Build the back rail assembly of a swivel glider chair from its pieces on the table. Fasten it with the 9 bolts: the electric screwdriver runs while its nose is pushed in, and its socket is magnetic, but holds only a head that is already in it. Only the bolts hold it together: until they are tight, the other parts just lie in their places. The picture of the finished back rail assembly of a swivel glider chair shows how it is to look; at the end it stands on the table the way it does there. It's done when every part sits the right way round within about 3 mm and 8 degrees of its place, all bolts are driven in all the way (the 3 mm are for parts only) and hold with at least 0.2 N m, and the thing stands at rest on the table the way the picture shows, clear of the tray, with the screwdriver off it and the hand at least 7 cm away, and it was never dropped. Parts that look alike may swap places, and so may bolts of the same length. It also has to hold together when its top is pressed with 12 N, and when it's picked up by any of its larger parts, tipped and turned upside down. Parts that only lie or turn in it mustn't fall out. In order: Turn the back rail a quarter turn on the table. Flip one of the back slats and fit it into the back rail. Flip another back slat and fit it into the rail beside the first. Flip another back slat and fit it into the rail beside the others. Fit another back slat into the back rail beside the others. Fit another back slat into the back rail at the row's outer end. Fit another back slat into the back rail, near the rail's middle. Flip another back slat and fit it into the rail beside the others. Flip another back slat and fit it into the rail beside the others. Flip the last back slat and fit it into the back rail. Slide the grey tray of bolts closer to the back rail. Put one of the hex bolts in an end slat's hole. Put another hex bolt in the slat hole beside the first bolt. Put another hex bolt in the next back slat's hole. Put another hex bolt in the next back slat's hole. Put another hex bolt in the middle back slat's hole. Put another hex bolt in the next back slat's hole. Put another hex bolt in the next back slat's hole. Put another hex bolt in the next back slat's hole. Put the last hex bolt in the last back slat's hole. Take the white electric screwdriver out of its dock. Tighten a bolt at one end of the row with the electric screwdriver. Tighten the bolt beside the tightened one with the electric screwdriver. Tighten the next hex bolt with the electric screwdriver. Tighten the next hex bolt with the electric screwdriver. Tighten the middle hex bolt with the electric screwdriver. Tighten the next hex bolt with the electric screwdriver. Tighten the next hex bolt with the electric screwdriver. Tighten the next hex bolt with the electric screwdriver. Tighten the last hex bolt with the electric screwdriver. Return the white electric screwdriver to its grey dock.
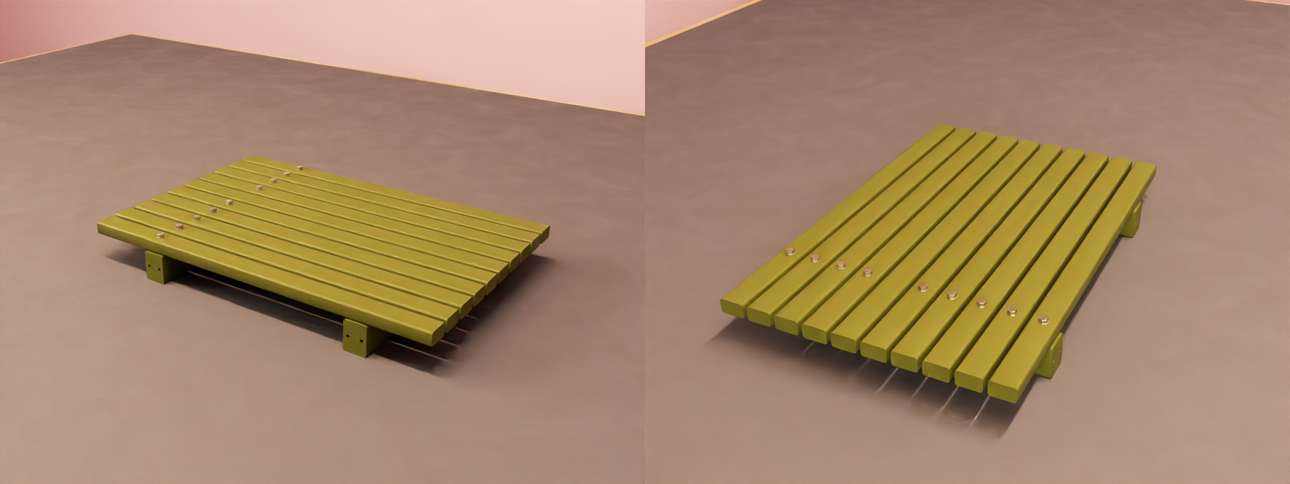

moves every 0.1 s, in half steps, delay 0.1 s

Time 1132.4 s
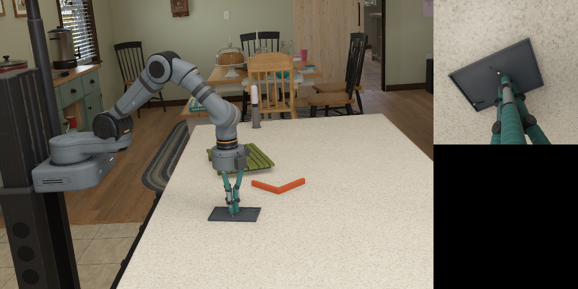C516 R501659613500600500400500491005e459549633

R499484498
R502466504502498499500
R501448513506496498500
R509440531513490495500
R519444550519484490500
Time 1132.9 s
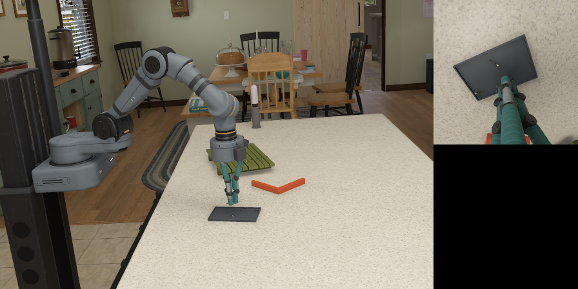C516 R502649617502600504401503487005e454544634

R528452571528476484500
R531462589535470481500
R532470600539468475500
R533472603539468470500
R531474604539468468500
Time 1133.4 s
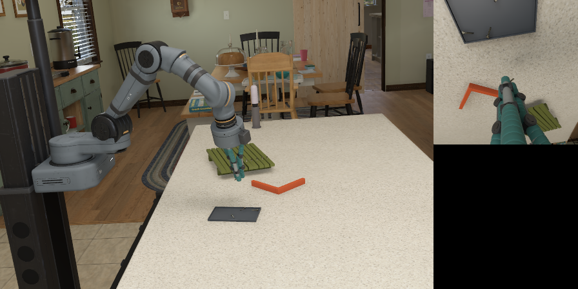C516 R510638640516592536410529466005e451541634

R528476601538470466500
R522480602536472463500
R514486605536474461500
R504494607535476459500
R496500608534478457500
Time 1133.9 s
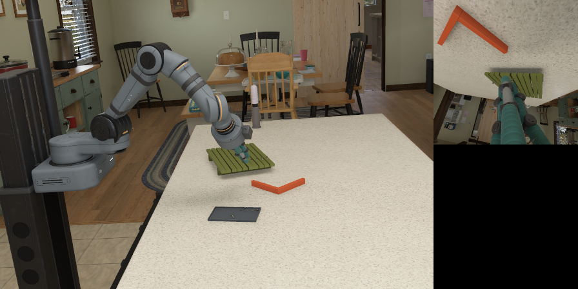C516 R515634669530567568437568461005e454543634

R491506606533480455500
R490510604531482454500
R490512600529486455500
R489516592529488455500
R489520576525492461500
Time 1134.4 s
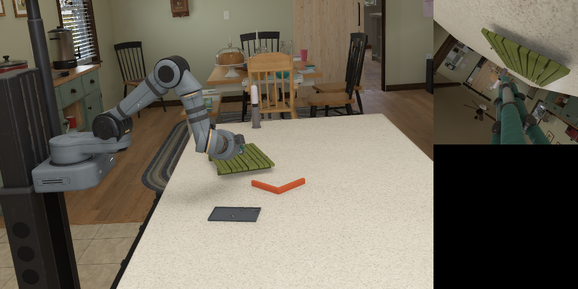C516 R512636696538530588478595478005e467558637

R493528560518496471500
R495530539511498480500
R498526520507498491500
R498518505503500497500
R498508501
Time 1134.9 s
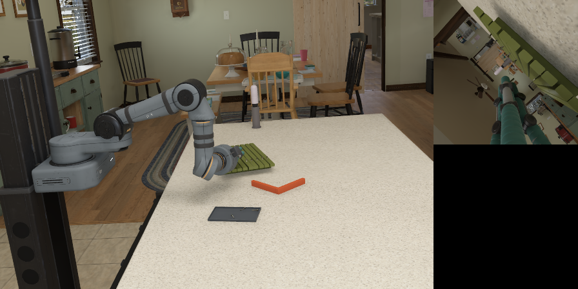C516 R511643706539513591494599488005e476574640

hold
hold
hold
hold
hold
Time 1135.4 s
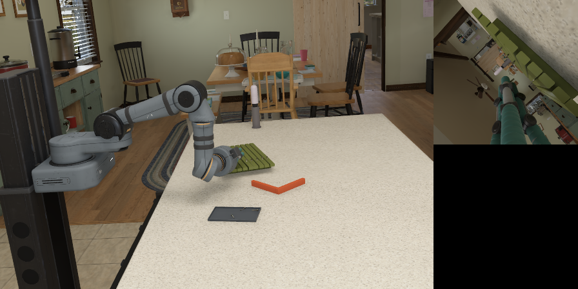C516 R511643706540514591494599487005e476574640

hold
hold
hold
hold
hold
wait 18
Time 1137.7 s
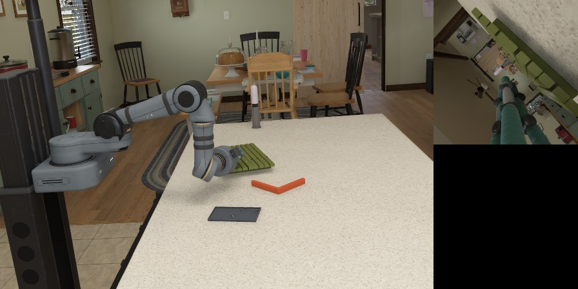C516 R511643706540514591494599487005e476574640

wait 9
R498502501
R494504502
R491508504
R487512505
R486514508
R484516509
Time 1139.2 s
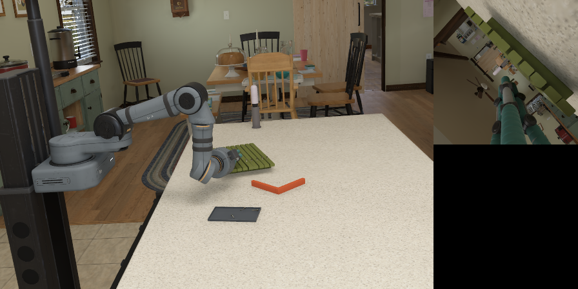C516 R508645707540514591494599488005e476576640

R488516507
R492514506
R496510502
R498508501
hold
